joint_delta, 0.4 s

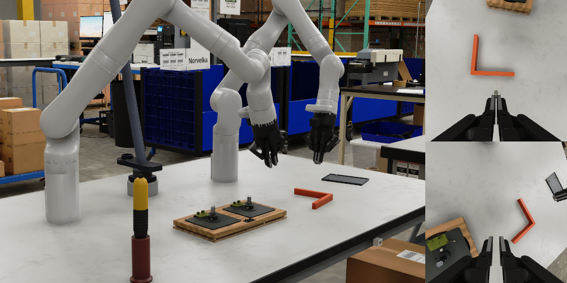R joints 46 39 4 85 -35 48 -42, 400 167 916, -12 42 -90, 37 86 35, 11. L joints -69 34 -47 118 7 41 99, 384 435 882, 9 -34 -94, -98 -22 -2, 2. Camera 1469 -1156 1275, -69 70 -18, 71 71 1

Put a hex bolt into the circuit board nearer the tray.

R473516504498340507263500 L498513428550416455485498
